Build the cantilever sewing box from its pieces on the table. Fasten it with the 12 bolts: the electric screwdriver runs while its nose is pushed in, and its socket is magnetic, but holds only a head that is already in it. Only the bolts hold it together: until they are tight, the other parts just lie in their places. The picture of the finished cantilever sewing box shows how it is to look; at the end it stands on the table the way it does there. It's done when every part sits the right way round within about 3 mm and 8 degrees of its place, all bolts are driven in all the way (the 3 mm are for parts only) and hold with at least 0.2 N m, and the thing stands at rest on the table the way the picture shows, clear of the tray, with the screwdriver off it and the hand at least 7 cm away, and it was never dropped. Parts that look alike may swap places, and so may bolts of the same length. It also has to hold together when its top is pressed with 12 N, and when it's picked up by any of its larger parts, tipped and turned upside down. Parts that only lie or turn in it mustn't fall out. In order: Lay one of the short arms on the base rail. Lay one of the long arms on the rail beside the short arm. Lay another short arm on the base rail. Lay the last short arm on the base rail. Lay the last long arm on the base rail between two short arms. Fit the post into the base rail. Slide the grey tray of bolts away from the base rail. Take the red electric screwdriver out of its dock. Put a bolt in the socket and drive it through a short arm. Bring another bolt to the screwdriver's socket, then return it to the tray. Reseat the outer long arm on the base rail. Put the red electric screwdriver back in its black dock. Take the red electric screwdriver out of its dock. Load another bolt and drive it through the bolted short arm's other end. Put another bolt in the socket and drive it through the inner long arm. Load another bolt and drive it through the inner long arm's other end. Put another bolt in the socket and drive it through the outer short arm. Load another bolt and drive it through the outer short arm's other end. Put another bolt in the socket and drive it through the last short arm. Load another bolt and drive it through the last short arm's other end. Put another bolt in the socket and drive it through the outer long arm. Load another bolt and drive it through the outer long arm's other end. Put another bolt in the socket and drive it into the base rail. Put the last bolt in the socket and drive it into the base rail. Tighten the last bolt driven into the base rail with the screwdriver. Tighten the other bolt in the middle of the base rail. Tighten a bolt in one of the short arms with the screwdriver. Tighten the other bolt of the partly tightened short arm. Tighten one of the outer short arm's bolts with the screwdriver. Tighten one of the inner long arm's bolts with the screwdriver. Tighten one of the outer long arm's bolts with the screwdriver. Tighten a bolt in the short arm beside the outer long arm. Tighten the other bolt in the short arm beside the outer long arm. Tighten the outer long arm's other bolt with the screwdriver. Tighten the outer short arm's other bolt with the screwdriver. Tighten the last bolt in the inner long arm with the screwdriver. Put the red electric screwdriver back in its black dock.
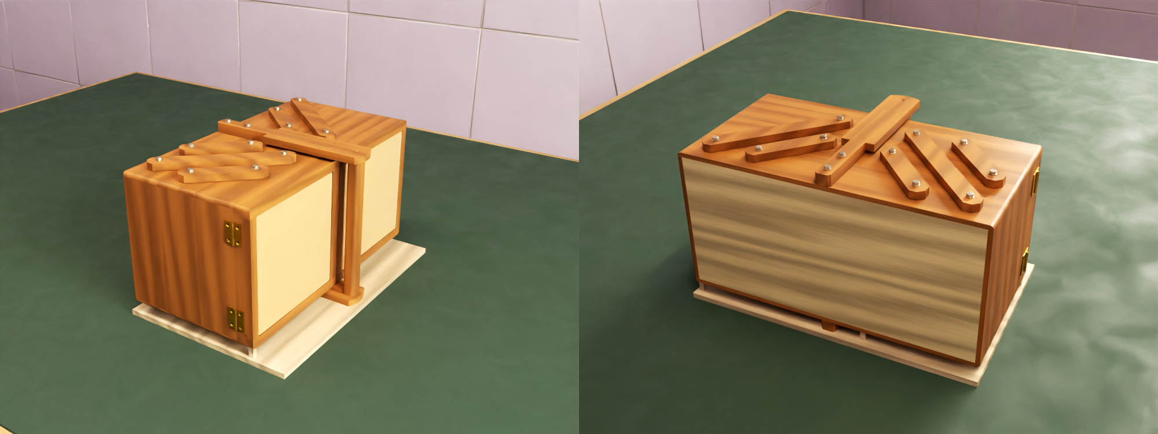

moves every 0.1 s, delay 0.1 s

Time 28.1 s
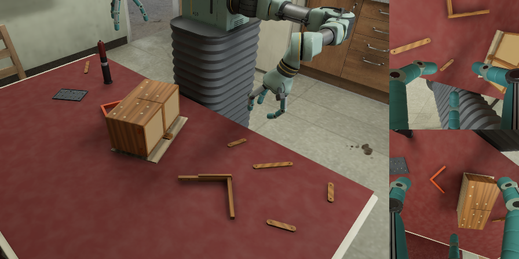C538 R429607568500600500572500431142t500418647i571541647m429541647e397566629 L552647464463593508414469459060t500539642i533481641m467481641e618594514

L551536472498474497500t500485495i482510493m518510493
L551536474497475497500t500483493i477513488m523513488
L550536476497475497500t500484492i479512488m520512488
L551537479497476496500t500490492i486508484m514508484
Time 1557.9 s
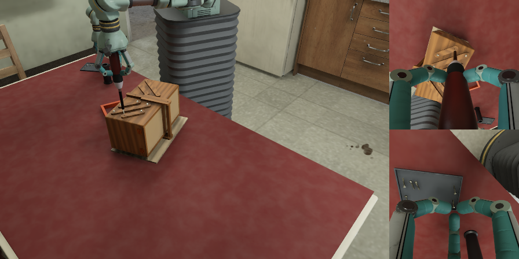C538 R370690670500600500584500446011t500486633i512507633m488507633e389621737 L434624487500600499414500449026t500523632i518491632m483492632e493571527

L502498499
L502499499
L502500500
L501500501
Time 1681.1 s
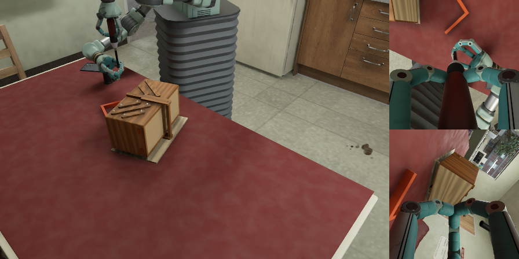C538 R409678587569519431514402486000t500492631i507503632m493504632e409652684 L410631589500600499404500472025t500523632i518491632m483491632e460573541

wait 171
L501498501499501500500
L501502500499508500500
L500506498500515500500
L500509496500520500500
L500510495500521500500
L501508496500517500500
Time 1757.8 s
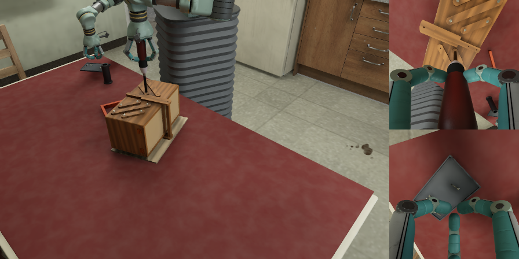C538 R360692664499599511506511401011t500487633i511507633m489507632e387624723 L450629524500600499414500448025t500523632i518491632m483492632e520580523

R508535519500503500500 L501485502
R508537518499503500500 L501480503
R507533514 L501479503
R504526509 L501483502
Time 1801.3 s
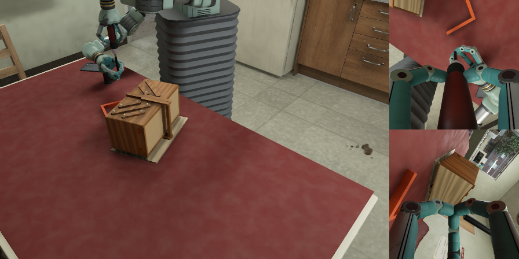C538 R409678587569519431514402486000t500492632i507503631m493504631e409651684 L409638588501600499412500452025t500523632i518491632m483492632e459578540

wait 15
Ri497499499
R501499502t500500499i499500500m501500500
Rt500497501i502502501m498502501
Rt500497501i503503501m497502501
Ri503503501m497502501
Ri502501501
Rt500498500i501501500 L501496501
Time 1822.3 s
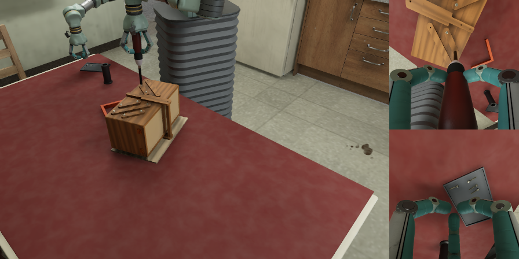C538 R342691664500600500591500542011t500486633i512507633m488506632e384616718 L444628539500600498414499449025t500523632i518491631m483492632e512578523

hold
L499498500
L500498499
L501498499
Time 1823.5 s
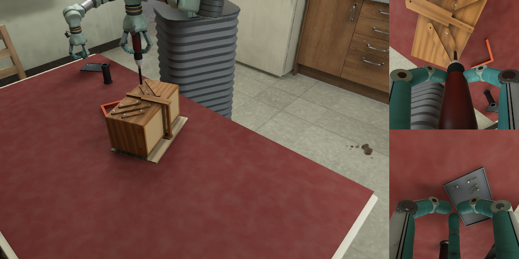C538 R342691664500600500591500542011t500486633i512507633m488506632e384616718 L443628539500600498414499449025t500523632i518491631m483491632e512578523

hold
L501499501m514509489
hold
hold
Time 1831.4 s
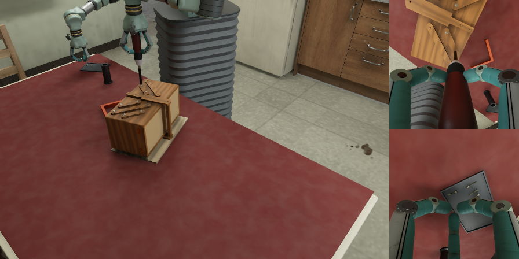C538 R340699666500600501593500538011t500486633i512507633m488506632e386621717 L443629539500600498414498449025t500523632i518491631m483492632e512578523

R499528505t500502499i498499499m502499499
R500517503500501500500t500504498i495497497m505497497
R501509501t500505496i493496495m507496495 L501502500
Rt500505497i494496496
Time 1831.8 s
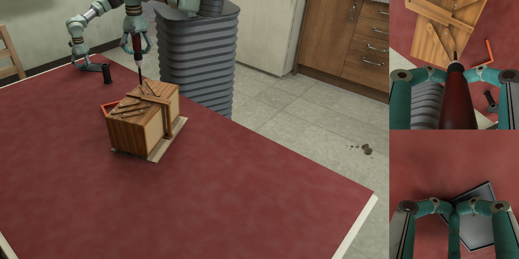C538 R340708668500600500593500536007t500488632i510506632m490506632e387625715 L443629539500600498414498449025t500523632i518491631m483492632e512578523

Rt500498502i503501503m497502503
R501500501t500497503 L501502501
Rt500499501i500500501m500500501
Rt500501500i496498497m504498498
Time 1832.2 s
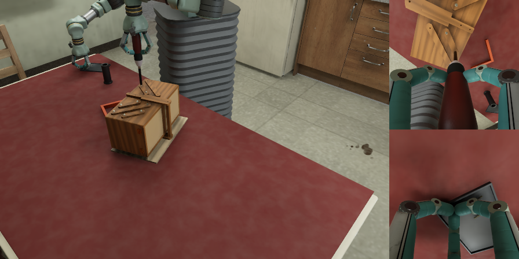C538 R340708668500600500594500535004t500490630i509505632m491505631e388626714 L443629539499600498414498449025t500523632i518491631m483492631e512578523

R503500501t500502500i495497497m505497497
R507500500t500502500i495497497m505497497
R512499499t500503499i495497497m505496496
R516499499
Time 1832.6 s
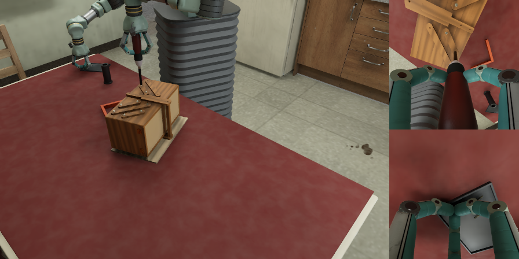C538 R340708668500600500594500535002t500491630i508504631m493505631e388626714 L443629539500600498414498449025t500523632i518491631m483492631e512578523

R518500499m504497497
R518500499t500502500i497498498m503498498
R515499499t500501500i498499499m501499499
R510498500t500500499i500500501m500501500 L501502501
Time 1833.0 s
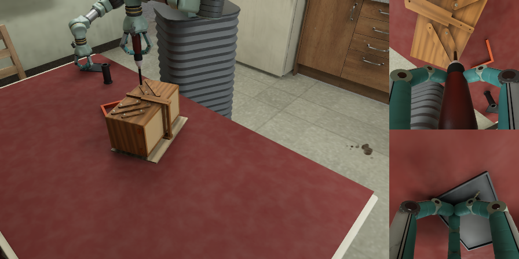C538 R344708667500600500594500535001t500491631i507504631m493504631e388626718 L443629539500600498414498449025t500523632i518491631m483492632e512578523

R506492500t500498500i501501500m499501500
R503483501500499500500t500497500i503502500m497501500
R502477501499495501500t500497501i503502500m496502500
R502477501499488501500t500497501i503502501m497502501
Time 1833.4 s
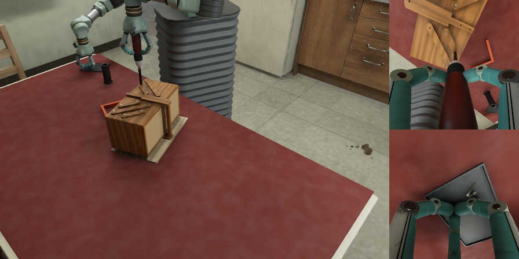C538 R347707666500600500594500535004t500489631i508505631m492505631e388625719 L443630539500600498414498449025t500523632i518491631m483492631e512578523

R502481501498482501500t500498501m498501501
R502485501498477500500i502501501
R502487501497475501500t500499501m499500501
R502488501497473501500
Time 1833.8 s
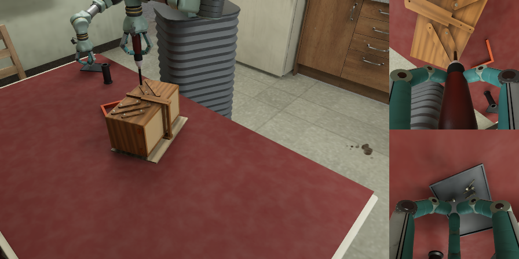C538 R347701666499600499587502549010t500487632i511507632m489507632e386621723 L443630539500600498414498449025t500523632i518491631m483492632e512578523

R503489501497473501500
R502489502498473501500
R502489502498473502500
R502489501498473502500 L502502501
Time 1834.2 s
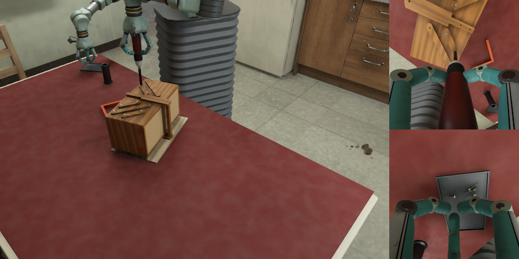C538 R347698666499600496571504571011t500486632i512507632m488507633e386619725 L443630539500600498414498449025t500523632i518491631m483492632e512578523

R503489501497473502500
R502489501497473502500 L501502501
R502488501497473502500 L501501501
R502488501498473503500 L501500501
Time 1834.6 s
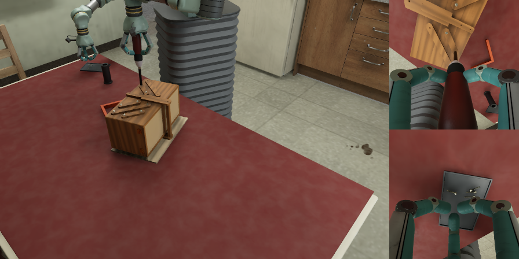C538 R348695667498600493548507587012t500486632i512507632m488507633e386616728 L443630539499600498414498449025t500523632i518491631m483492632e512579523

R503489501498475502500 L501498500
R503491501498479502500 L501497500
R502493501499485501500 L501497500
hold
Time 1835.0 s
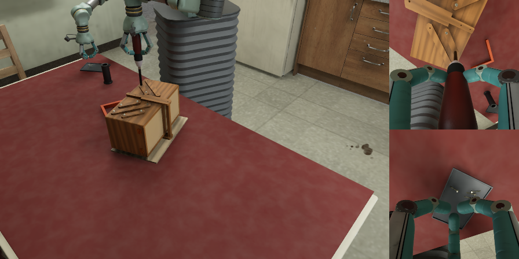C538 R348692666498600490524510597012t500486632i512507632m488507633e385614730 L443630539500600498414499449025t500523632i518491631m483492632e512578523

hold
hold
hold
hold
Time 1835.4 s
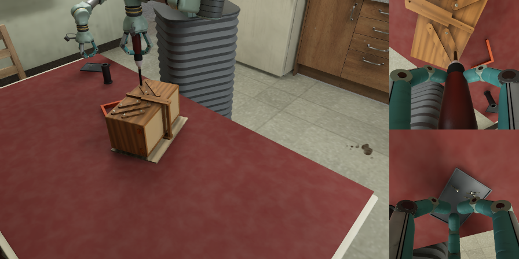C538 R348691666498599490516510598012t500486632i512507632m488507633e385613730 L443629539500600498414499449025t500523632i518491631m483492632e512578523

hold
hold
hold
hold
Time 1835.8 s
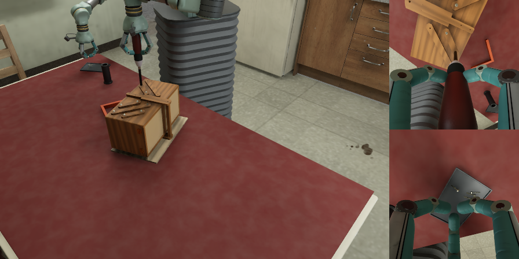C538 R348691666498599490516510598012t500486632i512507632m488507633e385613730 L443629539500600498414499449025t500523632i518491631m483492632e512578523

Lm515508489
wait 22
R501499501
R499506498500503500500 L501496501
R496515494500506501500 L501494501
R493528489499510501500 L501489501
R490537486499512501500 L501483501
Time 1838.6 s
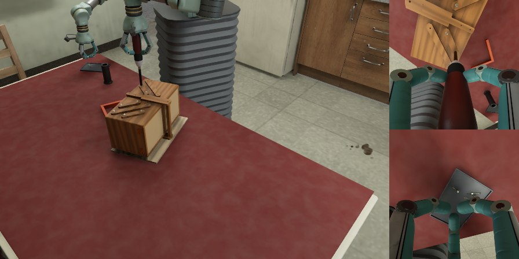C538 R348693666498599490518510598012t500486632i512507632m488507633e385614729 L443629539500600498414499449025t500523632i518491632m483492632e512578523

R493538488499511501500 L501479502
R496532492500508501500 L501480502
R499524497 L501485502
R500518499
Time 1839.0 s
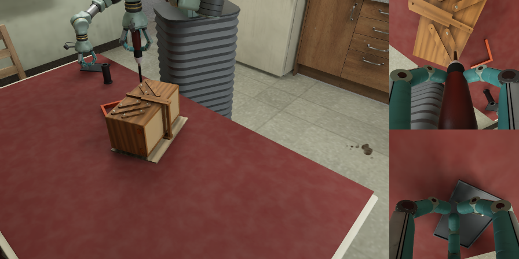C538 R345704662496599490529511595012t500486632i512507632m488507633e386621722 L444625539500600498414499449025t500523632i518491632m483491632e512577523

R500514501 L501494502
R500511501
R501508501
hold
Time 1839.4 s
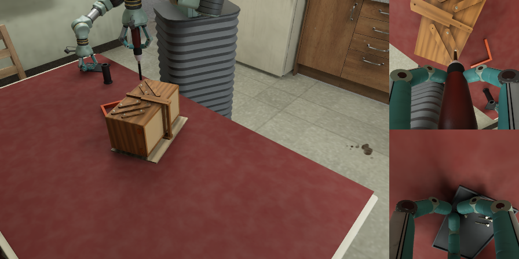C538 R345708661496599490530511595011t500487631i512507632m488507633e387624720 L444623539500600498414499449025t500523632i518491632m483491632e512576523

Rt500500502i498499500m501499500
Rt500499501i498499499m502499499
R501506503t500501500i496497497m504497497
Rt500503500i494496496m506496496
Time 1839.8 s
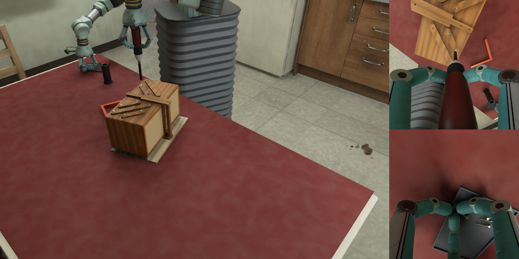C538 R345709661495599490530511595008t500488630i511506632m490506632e387624719 L444623539500600498414499449025t500523632i518491632m483491632e511576523

hold
R502504504
R502505504t500498503i499501500m501499500
hold
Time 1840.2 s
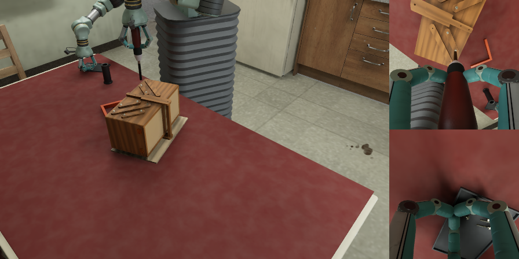C538 R345709661495599490530511595001t500491628i507503630m493504630e387625719 L444623539500600498414499449025t500523632i518491632m483491632e511576523

hold
Rt500499503
hold
R502504504
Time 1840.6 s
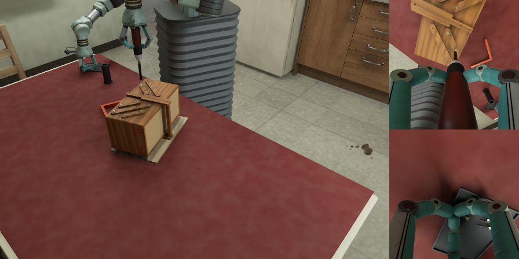C538 R345709661495599490530511595002t500491628i508504630m493504630e387625719 L444623539500600498414499449025t500523632i518491632m483491632e511576523

hold
R502500504i499500500
R502496505
R502491505
R501486504
R501481503t500501501i498500500m502499500
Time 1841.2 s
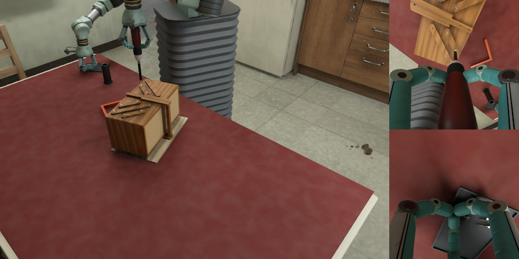C538 R345708661496599490530511595002t500489630i508504630m493504630e387624721 L443623539500600498414499449025t500523632i518491632m483491632e511576523

R502500501
hold
Rt500502500i497499499m503499499
hold
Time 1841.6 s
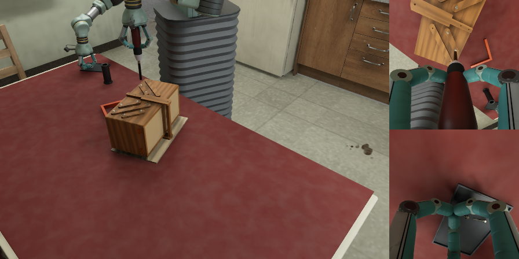C538 R345707662496599490530511595001t500490631i508504631m493504631e387623721 L444623539500600498414499449025t500523632i518491632m483491632e512576523

hold
Rt500502499i496499498m504498498
hold
hold
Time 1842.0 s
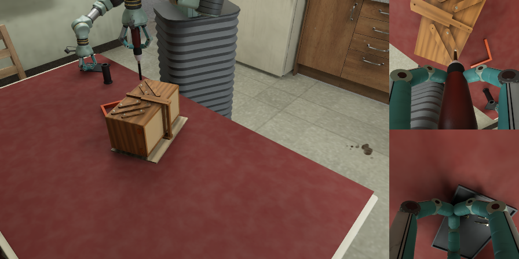C538 R345708661496599490530511595000t500491631i507503631m493504631e387624720 L444623539500600498414499449025t500523632i518491632m483491632e512576523

hold
R500499501
L500498502
R499497500
R500492500
R500486500
R501481501
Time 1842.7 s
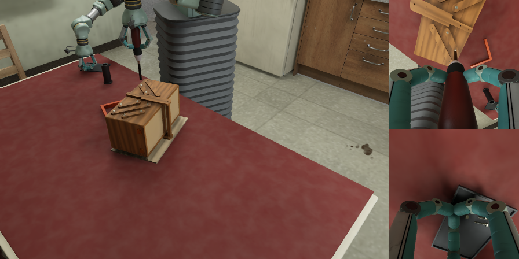C538 R345708661496599490530511595000t500491631i507503632m493504632e387624720 L443623539500600498414499449025t500523632i518491632m483491632e511576523

R501480501
R501485501
R501491501500500499500
hold
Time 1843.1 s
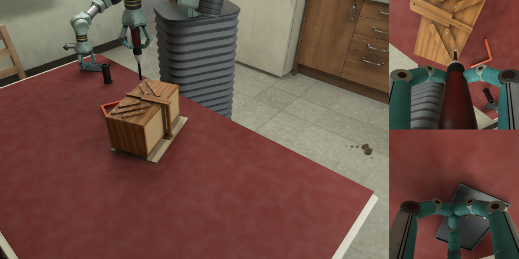C538 R345703661495599490530511595000t500491631i507503632m493504632e386620722 L443623539500600498414499449025t500523632i518491632m483491632e511576523

hold
hold
hold
hold
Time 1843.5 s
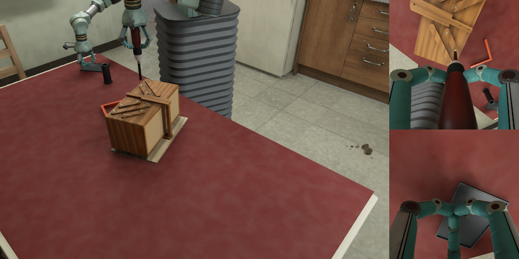C538 R345702661496599490530510595000t500491631i507503632m493504632e386620721 L443623539500600498414499449025t500523632i518491632m483491632e511576523

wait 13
R501496502 L498496505
R501488501 L491494513499500500500
R503481499499502499500 L482493524
R509476493498506495500 L471494535498500500500
R515476487497511491500 L464496544498500500500
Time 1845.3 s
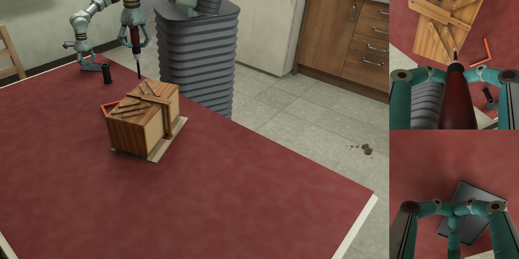C538 R345699661497599490531511594000t500491631i507503632m493504632e385618722 L441622542500600497414499449025t500523632i518491632m483491632e506574524

R521478480495515487500 L461499550498500501500
R525479475495517485500 L460502553
R528481473495519483500 L462504555
R529481472495519483500 L462505556
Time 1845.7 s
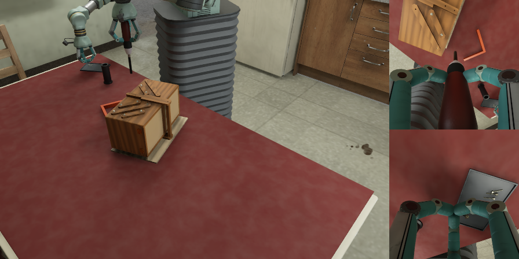C538 R350694656505599486543510589000t500491631i507503632m493504632e385617721 L431623554500600495414498449025t500523632i518491632m483491632e494572526

R530482473496520482500 L464505557501500500500
R530483473496520482500 L465505557
R530484473497519481500 L467505558502500500500
R530484472497519481500 L471506556502500499500
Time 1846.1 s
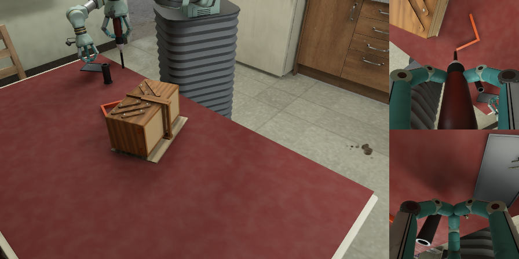C538 R358689647519596479562505578000t500491631i507503632m493504632e385617718 L419625571500600496414498449025t500523632i518491632m483491632e476571532

R530485471498519481500 L474508551
R529485471499519480500 L480511541502500500500
R528485472499519480500 L488512527
R528485472500518480500 L495511515
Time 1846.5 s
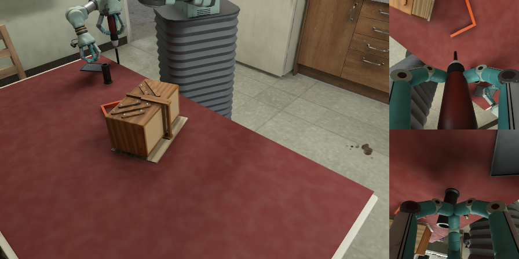C538 R367684638532590471576493564000t500491631i507503632m493504632e385619714 L411627586501600497414499449025t500523632i518491632m483491632e462573540

R528486473500518480500
R529488472501517480500
R528489472501517479500 L501499501500500500500
R527490472502517479500
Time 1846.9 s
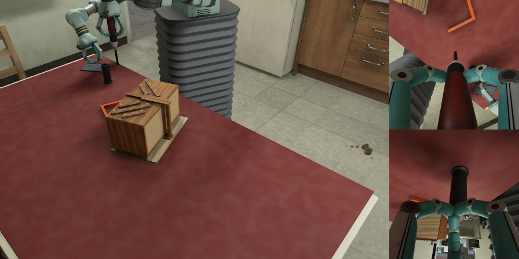C538 R375680629544582464584477549000t500491631i507503632m493504632e387622710 L409631590500600498414499448025t500523632i518491632m483491632e459575541

R527491472502517479500
R526492472503517479500
R525493473503516479500
R524493474503515478500
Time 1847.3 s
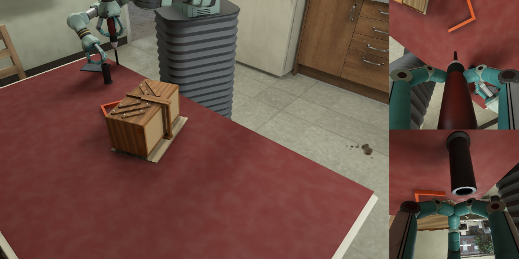C538 R383678620554572456584458534000t500491631i507503632m493504632e388627706 L409631590501600498414500448025t500523632i518491632m483491632e459575541

R524493474504515478500 L501498501
R525492473504515477500
R524492473504515477500
R524492473504514477500
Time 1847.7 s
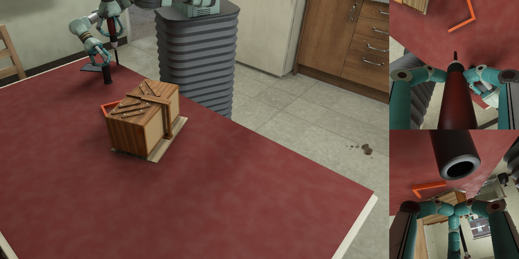C538 R390676611561561450577438519000t500491631i507503632m493504632e391631701 L409631590501600498414500448025t500523632i518491632m483491632e459575541

R523493474505513477500
R523494475505512477500
R522495475506512477500
R522497475506512477500
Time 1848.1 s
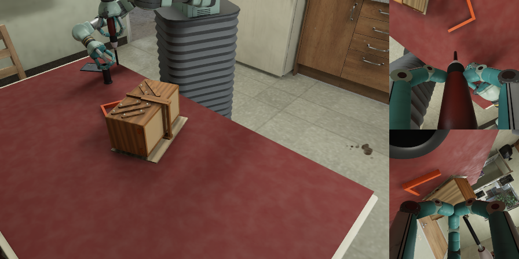C538 R397674603567548443561421506000t500491631i507503632m493504632e395636696 L409631590501600498414500448025t500523632i518491632m483491632e459575541

R521501476506512477500
R521505476506511476500
R520509477506511476500
R519511478505510477500
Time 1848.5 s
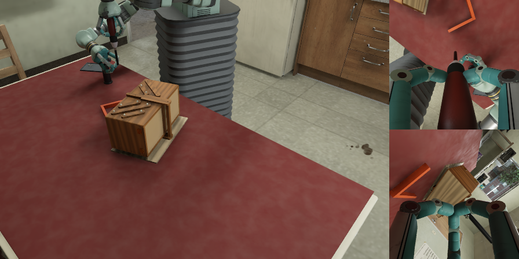C538 R403674595569535437541409495000t500491631i507503632m493504632e399642691 L409631590501600498414500448025t500523632i518491632m483491632e459575541

R517511481505508480500
R514509485504506484500
hold
hold
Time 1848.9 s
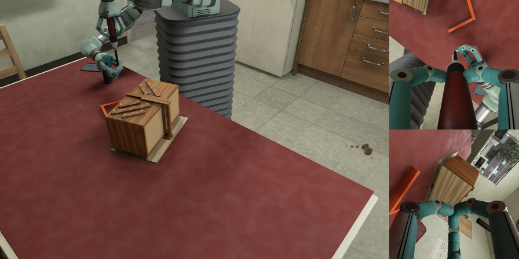C538 R407677588570523432519403487000t500491631i507503632m493504632e405646685 L409631590501600498414500448025t500523632i518491632m483491632e459575542

R502499500500501498500
hold
hold
hold
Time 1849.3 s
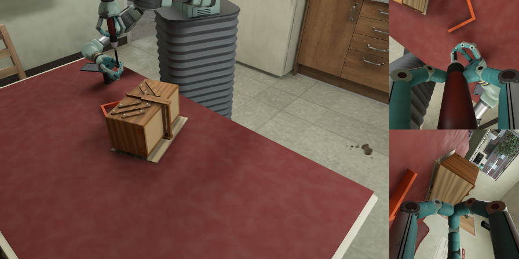C538 R408678587570520431514402486000t500491631i507503632m493504632e406647684 L409631590501600498414500448025t500523632i518491632m483491632e459575542

hold
hold
Lm515509489
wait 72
Lt500485490
hold
hold
hold
hold
hold
hold
hold
hold
hold
hold
hold
hold
hold
hold
hold
hold
hold
hold
hold
hold
hold
hold
hold
hold
hold
hold
hold
hold
hold
hold
hold
hold
hold
hold
hold
hold
hold
hold
hold
hold
hold
hold
hold
hold
hold
hold
hold
hold
hold
hold
hold
hold
hold
hold
hold
hold
hold
hold
Lm516508489
hold
hold
hold
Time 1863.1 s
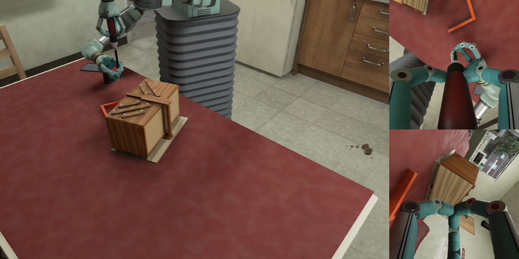C538 R408678587570520431514402486000t500491631i507503632m493504632e406647684 L409631590501600498414500448025t500523632i518491632m483491632e459575541

hold
hold
hold
hold
hold
hold
hold
hold
hold
hold
hold
hold
hold
hold
hold
hold
hold
hold
Li480512483
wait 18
L501499501500502500500
L500502499500508500500
L500506497500514500500
L500508495500518500500
L500508495500518500500
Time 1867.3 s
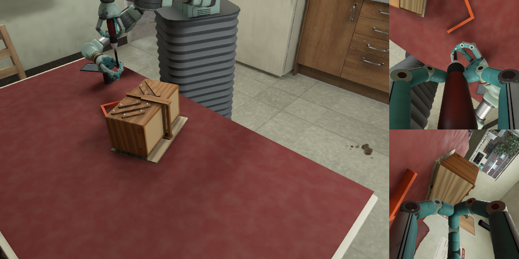C538 R408678587570520431514402486000t500491631i507503632m493504632e406647684 L409632589501600498410500455025t500523632i518491632m483491632e459575541

L500507497500514500500
L501505499500510500500
L501503500
L501501501
